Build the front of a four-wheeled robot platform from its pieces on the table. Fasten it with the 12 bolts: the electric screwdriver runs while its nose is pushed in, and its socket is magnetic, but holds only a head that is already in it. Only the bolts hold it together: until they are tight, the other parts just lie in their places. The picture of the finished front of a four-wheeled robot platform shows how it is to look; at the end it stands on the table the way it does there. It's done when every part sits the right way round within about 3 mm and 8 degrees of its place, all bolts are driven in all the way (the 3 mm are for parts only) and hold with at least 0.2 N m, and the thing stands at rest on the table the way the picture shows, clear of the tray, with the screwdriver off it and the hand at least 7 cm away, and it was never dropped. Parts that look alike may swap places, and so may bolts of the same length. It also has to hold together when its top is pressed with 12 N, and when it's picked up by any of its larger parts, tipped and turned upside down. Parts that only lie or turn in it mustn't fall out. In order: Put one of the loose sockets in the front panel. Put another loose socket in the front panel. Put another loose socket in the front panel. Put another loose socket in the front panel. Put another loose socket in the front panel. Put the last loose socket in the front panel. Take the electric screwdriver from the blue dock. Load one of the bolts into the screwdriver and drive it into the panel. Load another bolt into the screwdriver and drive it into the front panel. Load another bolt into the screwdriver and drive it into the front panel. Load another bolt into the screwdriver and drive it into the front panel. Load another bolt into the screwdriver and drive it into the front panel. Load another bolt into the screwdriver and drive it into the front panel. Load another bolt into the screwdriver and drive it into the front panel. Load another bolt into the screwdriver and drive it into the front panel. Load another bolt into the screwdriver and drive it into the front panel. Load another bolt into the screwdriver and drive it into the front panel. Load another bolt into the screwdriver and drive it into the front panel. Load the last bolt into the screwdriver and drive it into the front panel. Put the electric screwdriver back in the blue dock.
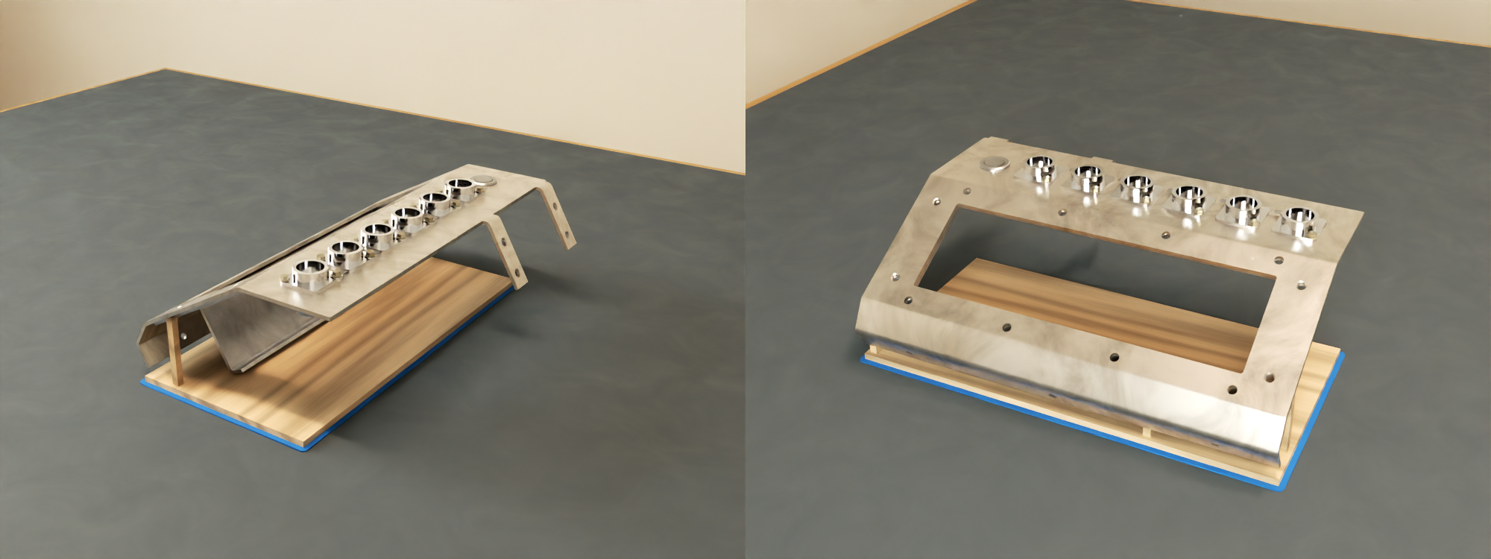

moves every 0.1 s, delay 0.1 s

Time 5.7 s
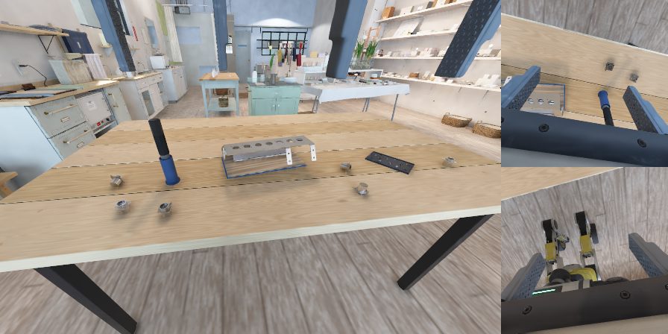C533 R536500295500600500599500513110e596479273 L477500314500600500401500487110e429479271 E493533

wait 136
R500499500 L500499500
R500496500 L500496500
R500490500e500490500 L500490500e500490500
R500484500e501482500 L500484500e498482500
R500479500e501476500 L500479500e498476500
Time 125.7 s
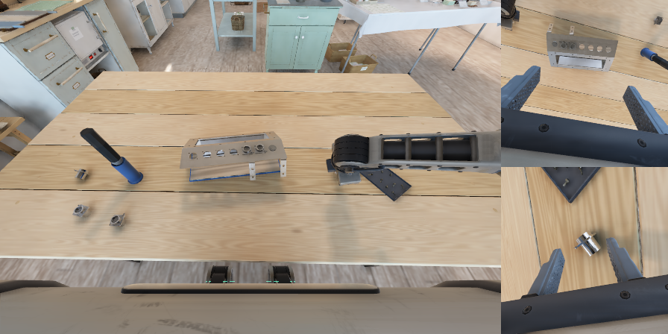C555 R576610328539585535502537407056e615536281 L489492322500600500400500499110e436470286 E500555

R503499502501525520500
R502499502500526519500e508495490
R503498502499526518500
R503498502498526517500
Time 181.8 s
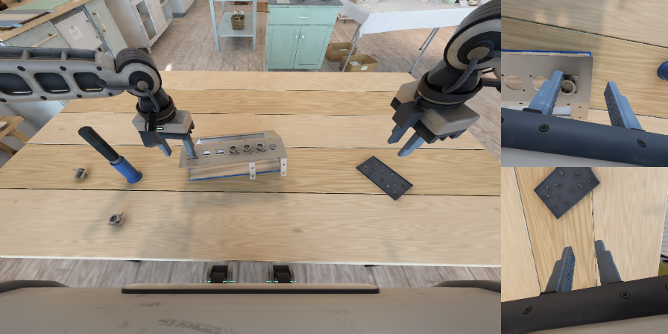C555 R586569315521598503514500401028e626522264 L450588321499600500400499501056e389518281 E500555

L461509470500479500500
L461508470500478500500
L461508469500477500500
L461508468499477500500
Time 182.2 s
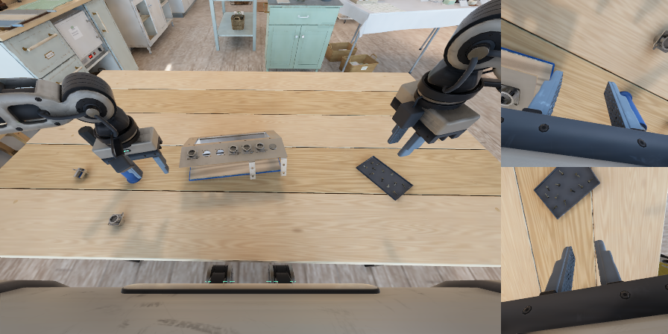C555 R586569315521598503514500401028e626522264 L435592310500600500404500473056e379521267 E500555

L462509468499478500500
L463509469500480500500
L464509471500482500500
L468510475500486500500
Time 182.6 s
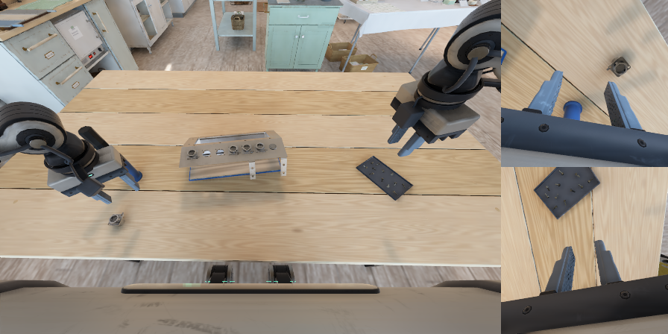C555 R586569315521598503514500401028e626522264 L419595296500600500418500443056e372524243 E500555

L475513480499490501500
L485515487499494501500
L493517494
L498514499
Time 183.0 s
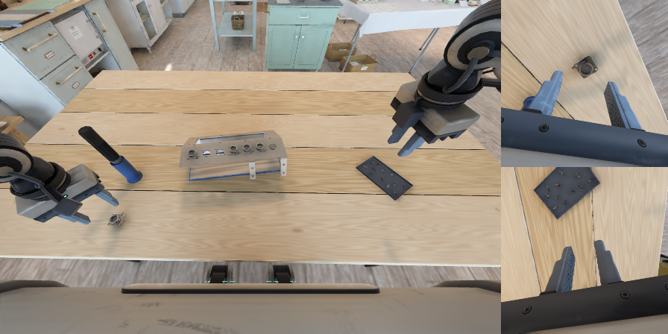C555 R586569315521598503514500401028e626522264 L408601287500600499428500431056e372525229 E500555

L499507501500500500500
L500501500
hold
hold
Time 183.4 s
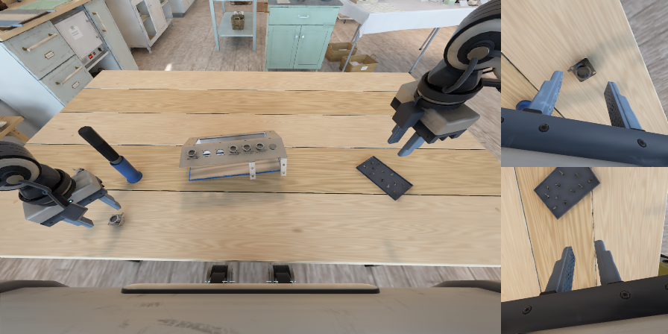C555 R586569315521598503514500401028e626522264 L407604287500600499428500430056e372525229 E500555

hold
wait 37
L500501500500500500482
L500508501500499500500
L500516501
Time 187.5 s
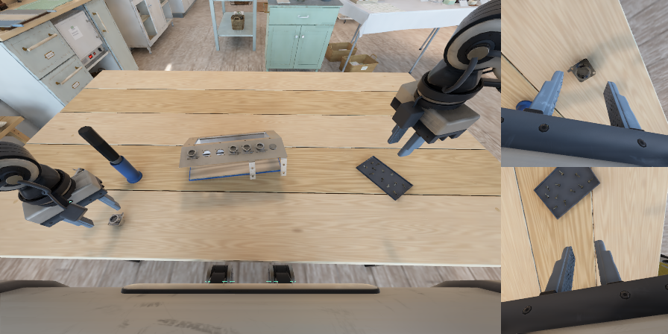C555 R586569315521598503514500401028e626522264 L407605287500600499429500430038e372525230 E500555

L500518502501499500500
L500515502501499500500
L501512500
L500510500
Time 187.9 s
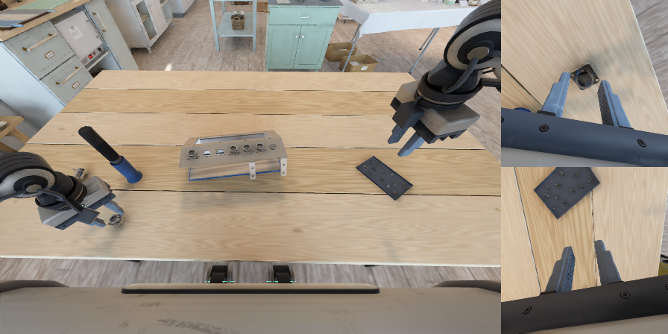C555 R586569315521598503514500401028e626522264 L408612288500600500429500429038e372525233 E500555

L500506500
hold
hold
hold
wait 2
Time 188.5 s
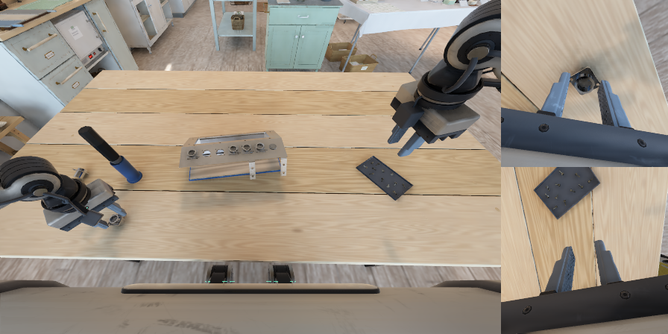C555 R586569315521598503514500401028e626522264 L408614288500600500429500429038e372525234 E500555

hold
hold
L500500500500500500462
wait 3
L500498500
L500490500
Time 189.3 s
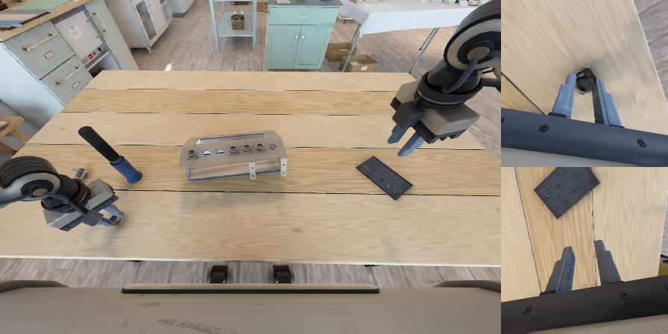C555 R586569315521598503514500401028e626522264 L408614288500600500429500429023e372525234 E500555

L500482500
L500480500
L500484500e500503492
L500491500
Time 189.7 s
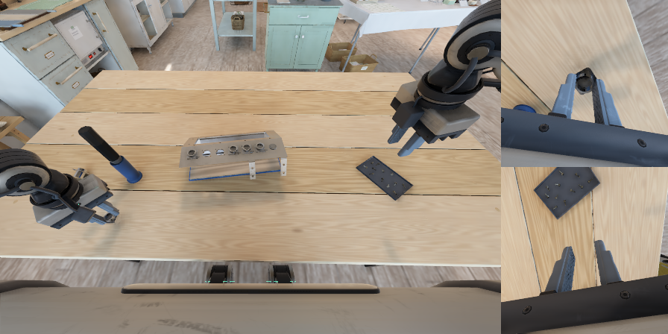C555 R586569315521598503514500401028e626522264 L408608288500600500429500429023e372525231 E500555

hold
hold
hold
hold
hold
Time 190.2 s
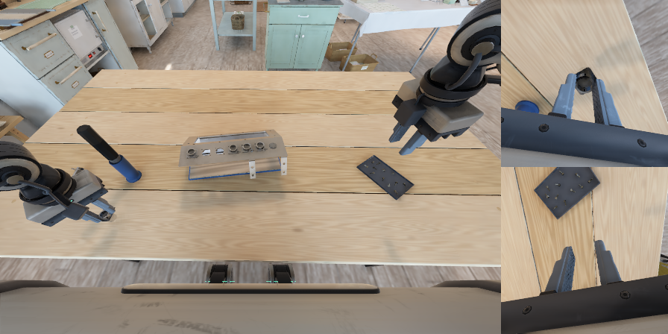C555 R586568315521598503514500401028e626522264 L408604288500600500429500429023e372525230 E500555

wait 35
L500499501
L500491501
L502480502500501500500
L508471505500505501500
L514465510500511501500
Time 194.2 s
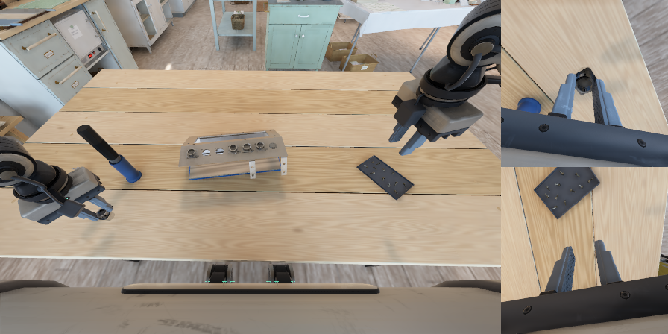C555 R586568315521598503514500401028e626522264 L408600288500600500429500430023e372525229 E500555

L520461514501518502500
L524459516501522502500
L530463520501527503500
L535471524501530503500
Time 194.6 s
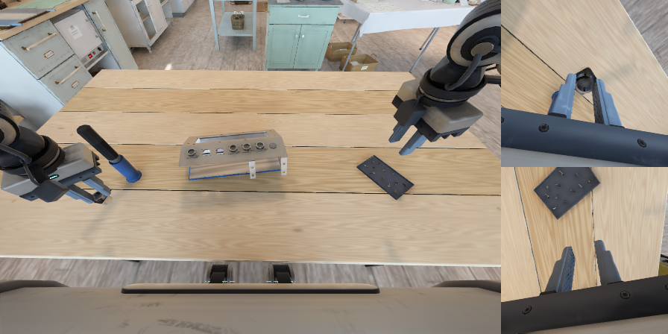C555 R586568315521598503514500401028e626522264 L416584293498600502414499448023e372524236 E500555

L540482527500531504500
L543491529500531504500e519488562
L544497530500530504500
L543498530500529504500
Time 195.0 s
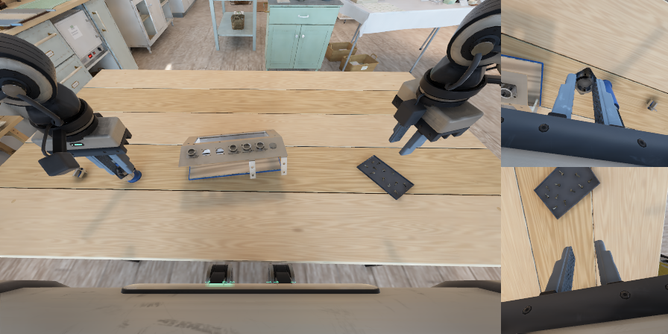C555 R586568315521598503514500401028e626522264 L432575305494600504401494492023e377520261 E500555

L544498530500528504500
L544499531500527504500
L543502530500525504500
L541506528499523503500
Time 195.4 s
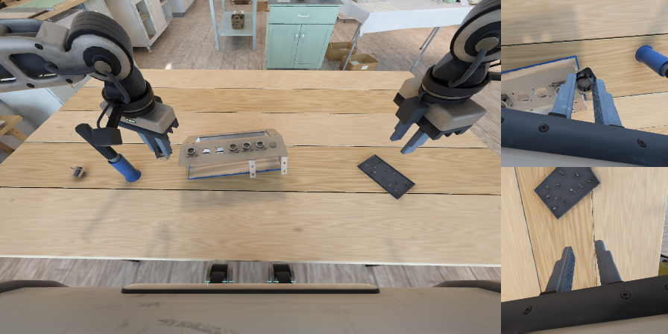C555 R586567315521598503514500401028e626522264 L451574318489599507406487533023e391516284 E500555

L536509524499519503500
L530511520500514502500
L519514513500508501500
L508516506
